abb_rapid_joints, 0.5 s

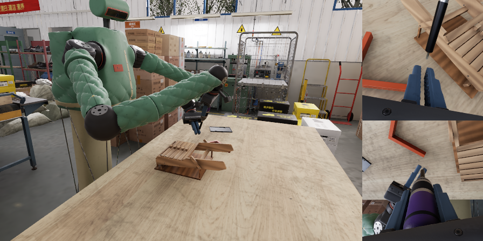R joints 61 38 -58 106 -83 97 70, 695 -85 987, -30 36 -88, -14 -93 -33, 34. L joints 62 44 -91 126 23 -45 -129, 641 -20 850, 51 -61 -61, -76 -64 0, 7. Torso joints 686. Camera 947 -1071 1248, -34 89 -29, 93 37 3
T_ROB_R: MoveAbsJ [61.2,38.2,-58.4,106.3,-82.5,96.9,69.7], vmax, fine, tool0;
T_ROB_R: g_MoveTo 33.6;
T_ROB_L: MoveAbsJ [62.2,44.4,-91.4,126.2,22.7,-44.6,-128.7], vmax, fine, tool0;
T_ROB_L: g_MoveTo 7.5;
Set_torso [685.6];

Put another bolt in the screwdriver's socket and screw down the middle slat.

T_ROB_R: MoveAbsJ [62.7,44.6,-57.7,112.2,-83.7,99.7,70.0], vmax, fine, tool0;
T_ROB_R: g_MoveTo 23.8;
T_ROB_L: MoveAbsJ [68.3,51.9,-94.7,126.0,38.2,-42.8,-132.0], vmax, fine, tool0;
T_ROB_L: g_MoveTo 8.8;
